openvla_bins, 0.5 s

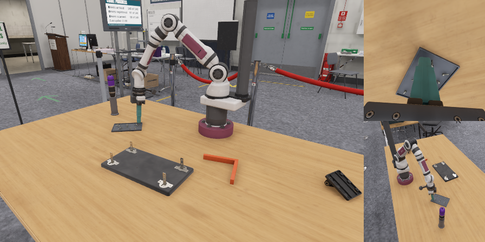R -226 -3 1193, -7 94 34, 47 33 -82, 0. Camera 1232, 0 -93 -38

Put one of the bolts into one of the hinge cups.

127 135 131 128 128 128 45
